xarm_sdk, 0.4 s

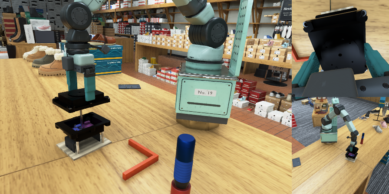R 390 309 189, 0 0 -100, 85 -52 0, 90. Camera 81 870 389, 17 -93 -32, -98 -19 4
arm.set_servo_cartesian([390.2, 308.8, 189.0, -180.0, 0.2, 58.6])
arm.set_gripper_position(813)

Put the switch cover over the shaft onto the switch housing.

arm.set_servo_cartesian([390.3, 308.9, 184.0, -180.0, 0.2, 58.6])
arm.set_gripper_position(723)
